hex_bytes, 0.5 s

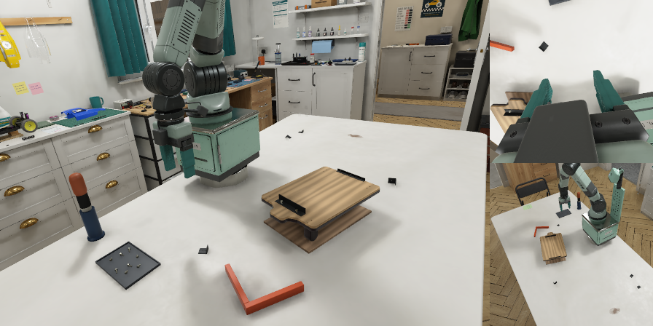R -193 311 686, -1 100 -1, -76 0 65, 70. Camera 517, -3 41 91, 100 8 0

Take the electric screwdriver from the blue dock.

B6CCC26F780B7E27C0412
